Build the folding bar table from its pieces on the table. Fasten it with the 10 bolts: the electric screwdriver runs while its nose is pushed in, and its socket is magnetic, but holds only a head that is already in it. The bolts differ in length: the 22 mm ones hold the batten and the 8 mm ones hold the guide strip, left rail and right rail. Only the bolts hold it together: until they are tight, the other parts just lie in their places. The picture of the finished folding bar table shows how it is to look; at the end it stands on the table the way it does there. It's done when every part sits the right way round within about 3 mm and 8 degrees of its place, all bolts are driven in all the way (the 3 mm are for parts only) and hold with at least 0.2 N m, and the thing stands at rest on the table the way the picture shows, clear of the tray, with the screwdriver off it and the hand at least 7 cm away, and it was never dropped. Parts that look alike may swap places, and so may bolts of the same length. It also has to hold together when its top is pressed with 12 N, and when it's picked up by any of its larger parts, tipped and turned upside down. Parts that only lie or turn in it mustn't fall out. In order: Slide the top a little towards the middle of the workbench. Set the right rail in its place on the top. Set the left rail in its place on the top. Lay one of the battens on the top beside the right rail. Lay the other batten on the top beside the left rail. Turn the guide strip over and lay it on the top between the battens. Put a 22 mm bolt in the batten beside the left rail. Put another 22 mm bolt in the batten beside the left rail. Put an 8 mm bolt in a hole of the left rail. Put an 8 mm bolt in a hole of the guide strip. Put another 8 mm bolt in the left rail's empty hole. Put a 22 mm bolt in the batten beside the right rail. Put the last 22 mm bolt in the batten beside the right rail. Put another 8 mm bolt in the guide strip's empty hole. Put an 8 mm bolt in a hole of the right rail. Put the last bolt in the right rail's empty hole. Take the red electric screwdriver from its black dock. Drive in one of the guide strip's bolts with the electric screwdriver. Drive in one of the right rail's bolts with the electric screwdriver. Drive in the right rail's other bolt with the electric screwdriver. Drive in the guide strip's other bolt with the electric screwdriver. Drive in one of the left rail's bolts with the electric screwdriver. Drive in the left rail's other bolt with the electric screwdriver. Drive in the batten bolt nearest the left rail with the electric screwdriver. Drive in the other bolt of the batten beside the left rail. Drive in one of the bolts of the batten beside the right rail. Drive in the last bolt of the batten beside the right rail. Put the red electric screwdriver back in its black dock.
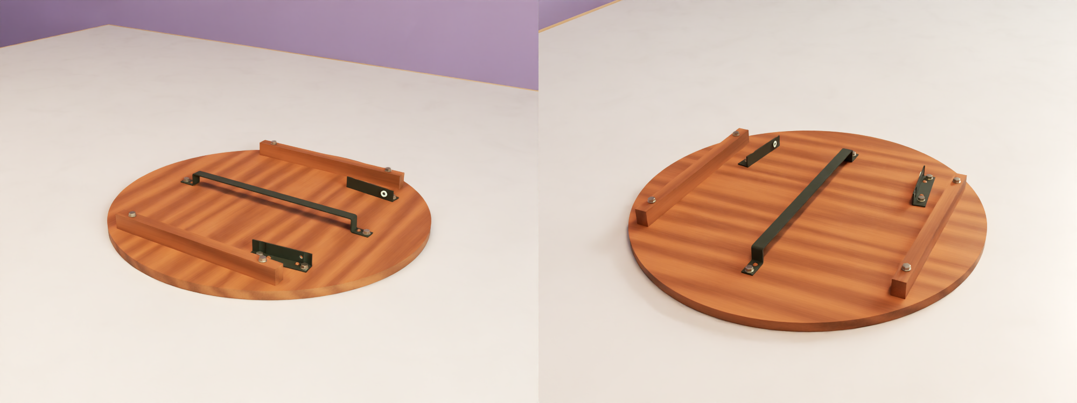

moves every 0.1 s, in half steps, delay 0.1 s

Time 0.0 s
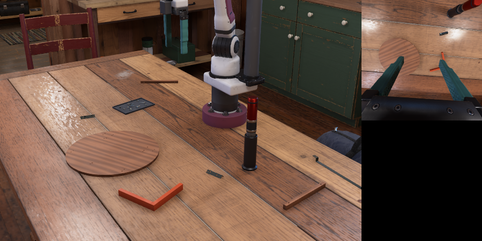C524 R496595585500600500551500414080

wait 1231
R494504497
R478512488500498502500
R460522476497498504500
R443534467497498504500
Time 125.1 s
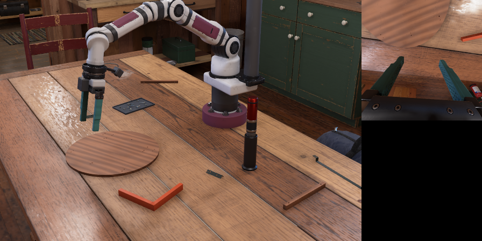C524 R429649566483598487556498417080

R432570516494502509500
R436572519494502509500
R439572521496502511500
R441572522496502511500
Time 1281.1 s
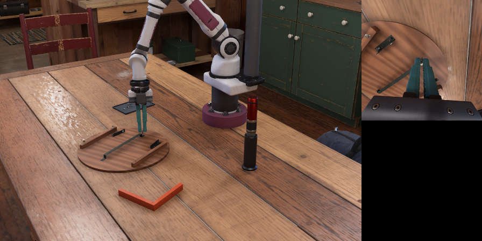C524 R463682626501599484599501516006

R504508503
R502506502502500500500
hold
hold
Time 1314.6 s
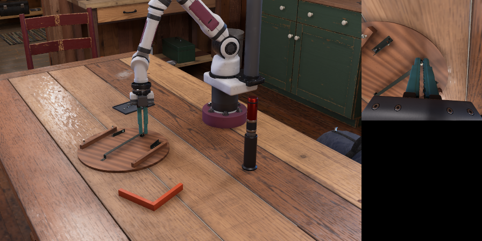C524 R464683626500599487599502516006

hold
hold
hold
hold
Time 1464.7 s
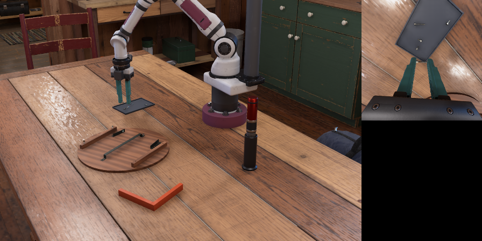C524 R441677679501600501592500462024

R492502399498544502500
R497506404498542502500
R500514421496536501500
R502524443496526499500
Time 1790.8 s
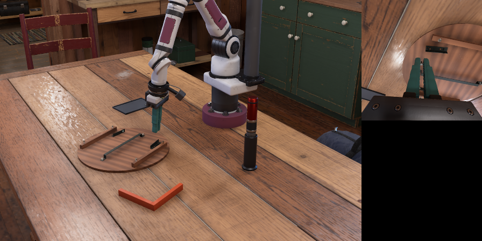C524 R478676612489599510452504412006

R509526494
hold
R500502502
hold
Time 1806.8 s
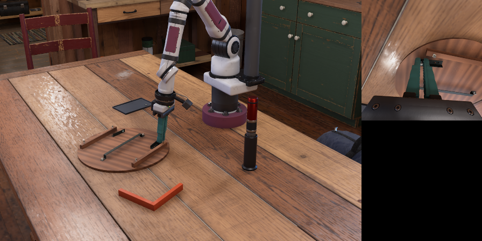C524 R480683609488599505454499411006

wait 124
R500500500504500499500
R500500500507500497500
hold
hold
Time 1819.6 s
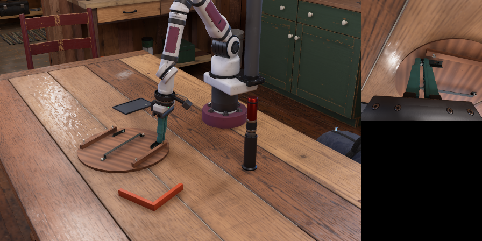C524 R481683609489599508454502411006

hold
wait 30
R498500498
R498502498
R500504500
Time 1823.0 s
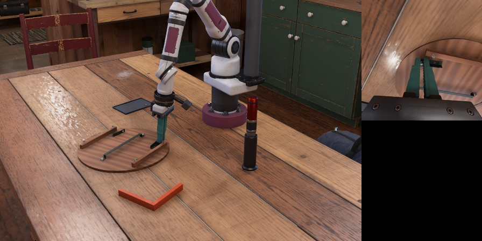C524 R480683609489599508454502411006

R500504500
hold
R500504500
R500500500
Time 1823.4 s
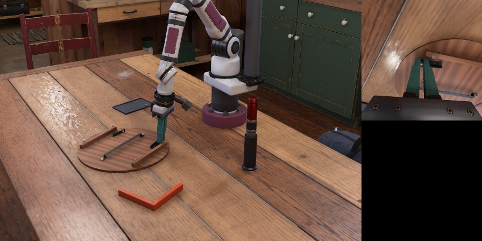C524 R480683609489599508454502411006

hold
hold
hold
hold
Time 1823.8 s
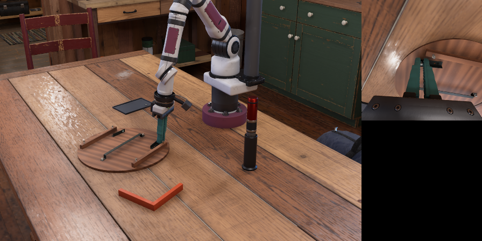C524 R480683609489599508454502411006

hold
hold
hold
hold
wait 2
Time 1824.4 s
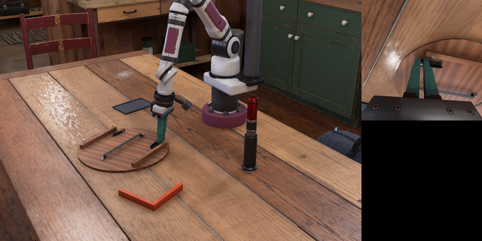C524 R480683609489599508454502411006

hold
hold
hold
hold
hold
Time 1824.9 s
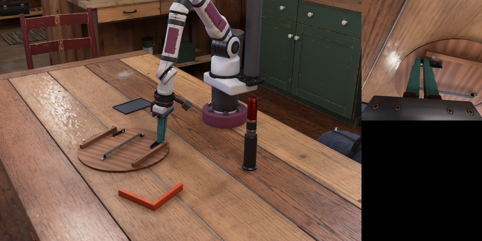C524 R480683609489599508454502411006

hold
hold
hold
hold
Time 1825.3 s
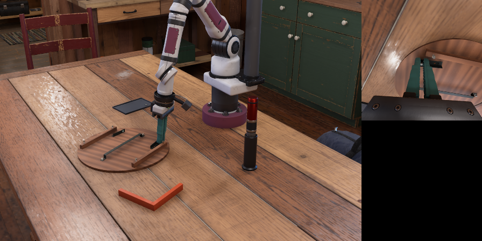C524 R480683609489599508454502411006

hold
hold
hold
hold
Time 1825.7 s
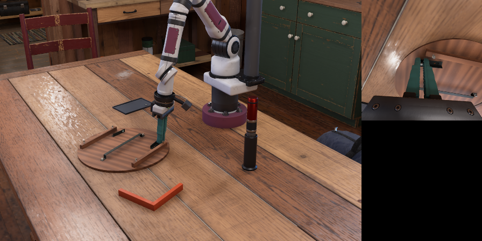C524 R480683609489599508454502411006

hold
hold
hold
hold
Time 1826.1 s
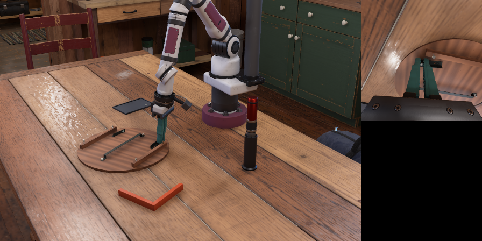C524 R480683609489599508454502411006

hold
hold
hold
hold
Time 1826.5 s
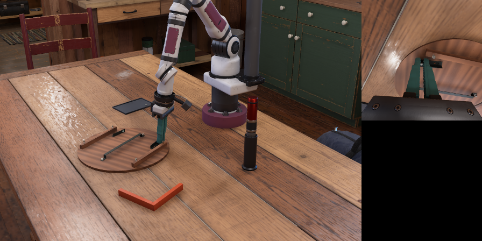C524 R480683609489599508454502411006

hold
hold
hold
hold
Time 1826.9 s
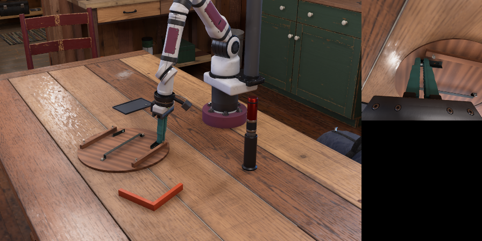C524 R480683609489599508454502411006

hold
hold
hold
hold
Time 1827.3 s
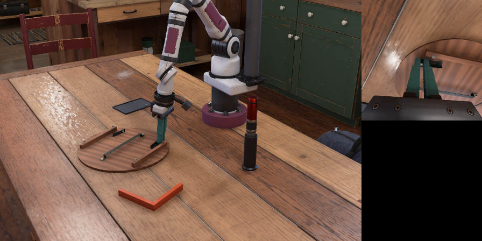C524 R480683609489599508454502411006

hold
hold
hold
hold
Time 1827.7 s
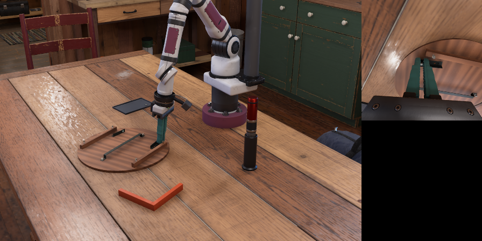C524 R480683609489599508454502411006

hold
hold
hold
hold
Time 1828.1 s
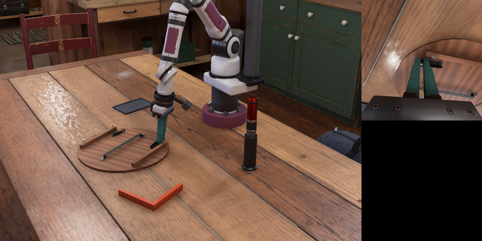C524 R480683609489599508454502411006

hold
hold
hold
hold
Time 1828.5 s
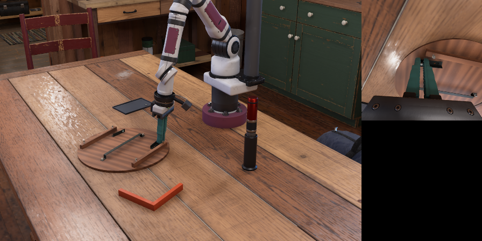C524 R480683609489599508454502411006

hold
hold
hold
hold
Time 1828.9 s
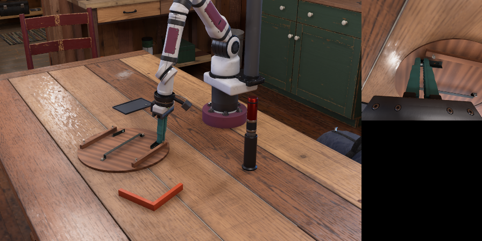C524 R480683609489599508454502411006

hold
hold
hold
hold
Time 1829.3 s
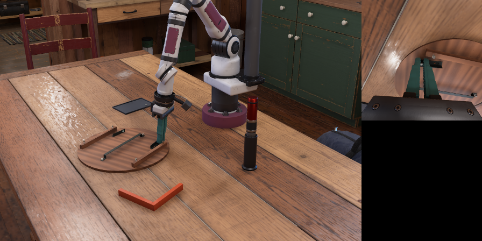C524 R480683609489599508454502411006

hold
hold
hold
hold
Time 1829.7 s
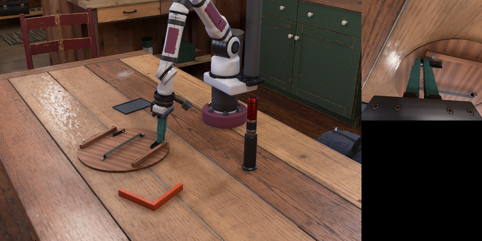C524 R480683609489599508454502411006

hold
hold
hold
hold
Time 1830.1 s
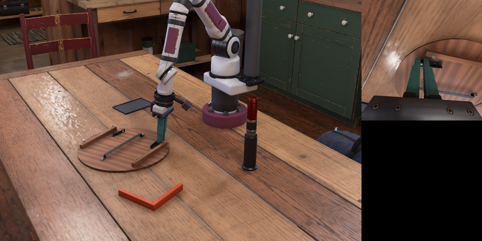C524 R480683609489599508454502411006

hold
hold
hold
hold
hold
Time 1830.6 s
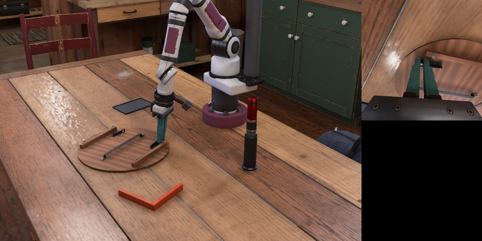C524 R480683609489599508454502411006

hold
hold
hold
hold
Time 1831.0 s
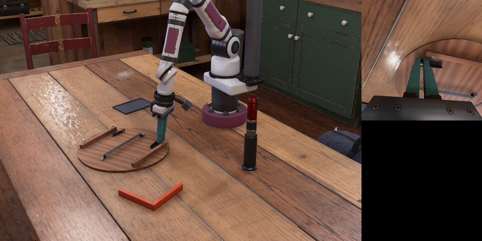C524 R480683609489599508454502411006

hold
hold
hold
hold
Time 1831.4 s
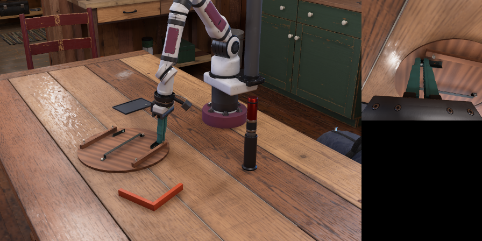C524 R480683609489599508454502411006

hold
hold
hold
hold
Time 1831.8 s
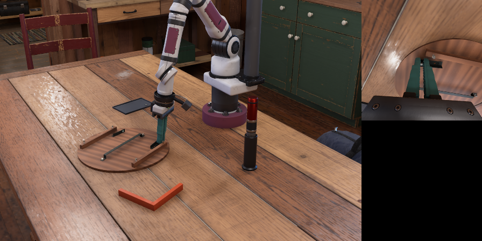C524 R480683609489599508454502411006

hold
hold
hold
hold
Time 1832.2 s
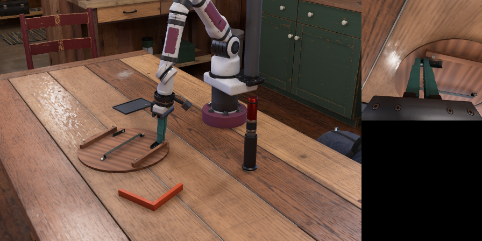C524 R480683609489599508454502411006

hold
hold
hold
hold
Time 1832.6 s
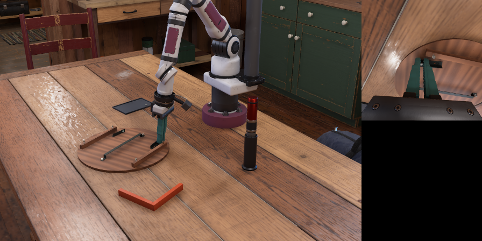C524 R480683609489599508454502411006

hold
hold
hold
hold
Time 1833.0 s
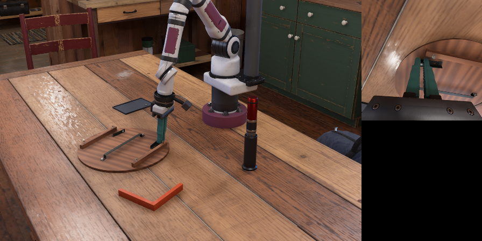C524 R480683609489599508454502411006

hold
hold
hold
hold
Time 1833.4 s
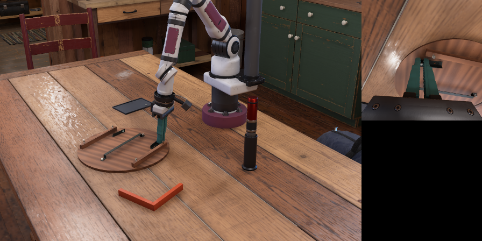C524 R480683609489599508454502411006

hold
hold
hold
hold
